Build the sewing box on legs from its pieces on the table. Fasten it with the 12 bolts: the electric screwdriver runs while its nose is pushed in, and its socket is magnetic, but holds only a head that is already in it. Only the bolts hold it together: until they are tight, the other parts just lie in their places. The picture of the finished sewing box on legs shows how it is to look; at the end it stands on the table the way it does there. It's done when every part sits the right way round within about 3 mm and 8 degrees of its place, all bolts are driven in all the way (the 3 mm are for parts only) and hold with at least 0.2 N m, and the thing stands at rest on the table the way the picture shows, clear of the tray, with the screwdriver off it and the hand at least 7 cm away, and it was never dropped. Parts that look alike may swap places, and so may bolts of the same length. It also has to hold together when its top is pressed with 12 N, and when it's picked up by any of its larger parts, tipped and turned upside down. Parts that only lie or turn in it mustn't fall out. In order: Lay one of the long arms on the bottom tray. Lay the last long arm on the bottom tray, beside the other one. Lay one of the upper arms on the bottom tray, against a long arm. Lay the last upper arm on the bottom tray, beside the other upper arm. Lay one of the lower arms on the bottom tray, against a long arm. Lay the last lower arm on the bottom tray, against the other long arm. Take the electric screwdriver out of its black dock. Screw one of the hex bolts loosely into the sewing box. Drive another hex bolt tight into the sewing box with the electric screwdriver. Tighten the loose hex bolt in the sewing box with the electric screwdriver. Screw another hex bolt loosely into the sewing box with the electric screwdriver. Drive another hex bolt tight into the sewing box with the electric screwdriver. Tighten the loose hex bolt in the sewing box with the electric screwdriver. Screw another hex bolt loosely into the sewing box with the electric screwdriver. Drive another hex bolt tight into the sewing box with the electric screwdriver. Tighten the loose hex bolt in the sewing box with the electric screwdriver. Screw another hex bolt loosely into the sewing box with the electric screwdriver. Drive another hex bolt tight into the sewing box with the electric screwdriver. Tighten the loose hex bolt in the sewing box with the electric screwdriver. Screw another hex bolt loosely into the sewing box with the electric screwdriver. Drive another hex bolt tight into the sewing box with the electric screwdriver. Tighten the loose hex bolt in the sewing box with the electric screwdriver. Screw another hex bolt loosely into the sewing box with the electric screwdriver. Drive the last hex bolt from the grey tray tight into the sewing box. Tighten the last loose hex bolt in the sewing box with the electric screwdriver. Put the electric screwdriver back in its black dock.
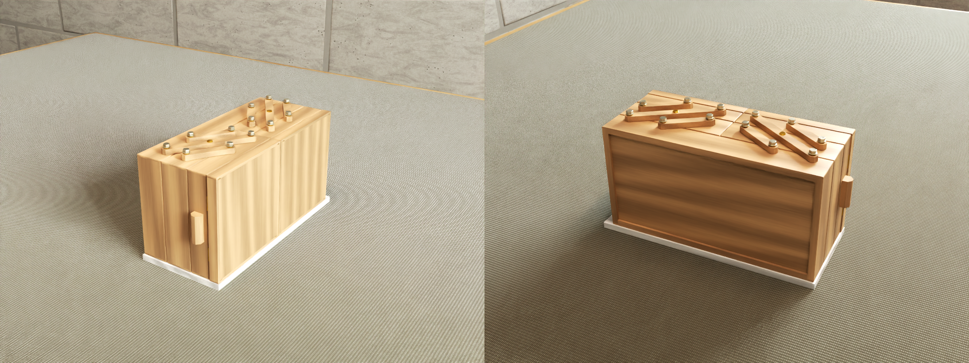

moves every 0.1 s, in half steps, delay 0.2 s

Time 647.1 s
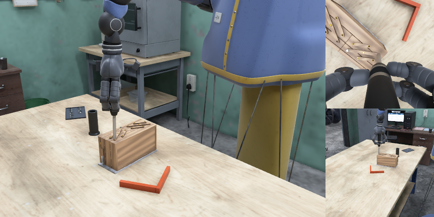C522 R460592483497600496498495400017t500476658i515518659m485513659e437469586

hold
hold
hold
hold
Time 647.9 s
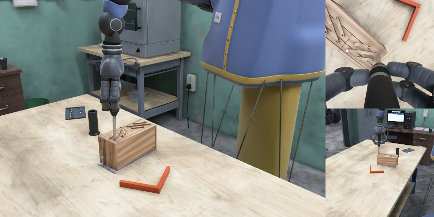C522 R460592483497600496498495400017t500476658i515518659m485513659e437469586

hold
hold
hold
hold
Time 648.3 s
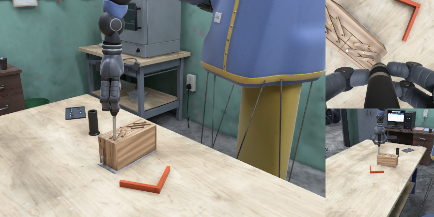C522 R460592483497600496498495400017t500476658i515518659m485513659e437469586

hold
hold
hold
hold
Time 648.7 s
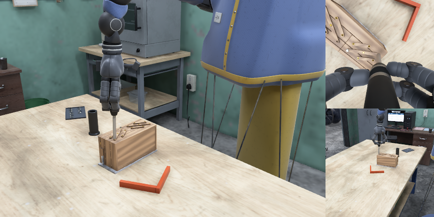C522 R460592483497600496498495400017t500476658i515518659m485513659e437469586

hold
hold
hold
Rm500494499
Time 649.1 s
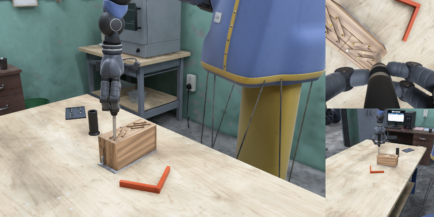C522 R460592483497600496498495400017t500476658i515518659m485513659e437469586

hold
hold
hold
hold
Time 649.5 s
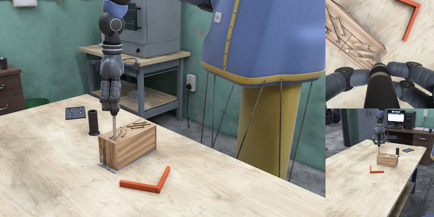C522 R460592483497600496498495400017t500476658i515518659m485513659e437469586

hold
hold
hold
hold
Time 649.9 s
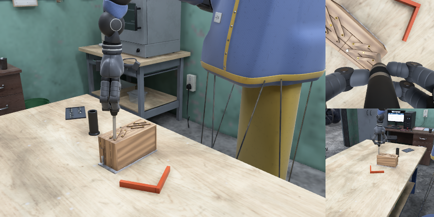C522 R460592483497600496498495400017t500476658i515518659m485513659e437469586

hold
hold
hold
hold
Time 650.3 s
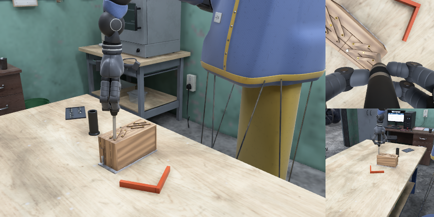C522 R460592483497600496498495400017t500476658i515518659m485513659e437469586

hold
hold
hold
hold
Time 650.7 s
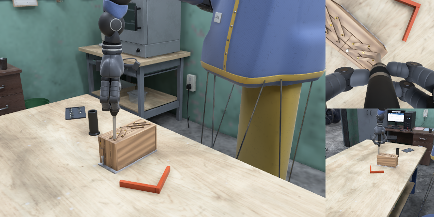C522 R460592483497600496498495400017t500476658i515518659m485513659e437469586

hold
hold
hold
hold
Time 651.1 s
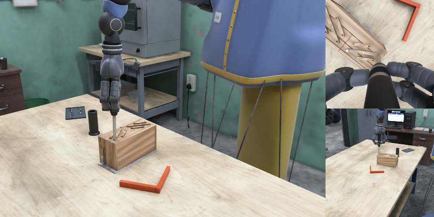C522 R460592483497600496498495400017t500476658i515518659m485513659e437469586

hold
hold
hold
hold
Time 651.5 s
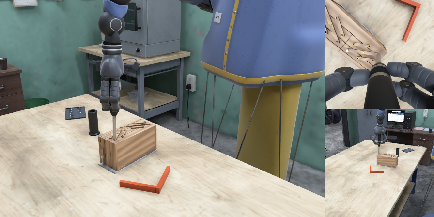C522 R460592483497600496498495400017t500476658i515518659m485513659e437469586

hold
R502502500500500498500
R500500500500500496500
R492500500500500490500
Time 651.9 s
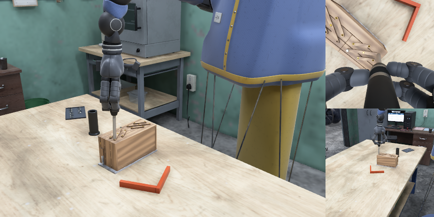C522 R460592483497600496498495400017t500476658i515518659m485513659e437469586

R484502500500500482500
R476506502500500474500
R468508502500500468500
R466508500500500466500e480544518
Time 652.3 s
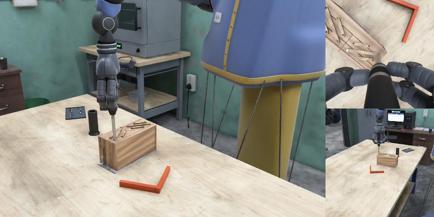C522 R456591484510599496497496400017t500476658i515518659m485513659e434473591

R470510500500500468500
R476510500500502472500
R482510500500500478500
R490502500500500486500
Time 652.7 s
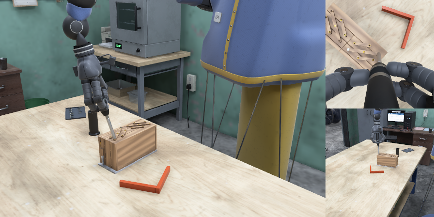C522 R450592484530595496497497400017t500476658i515518659m485513659e430481594

R496494498500500492500
R498484490500500500500
R496476484500500506500
R496472482502500508500t500514492
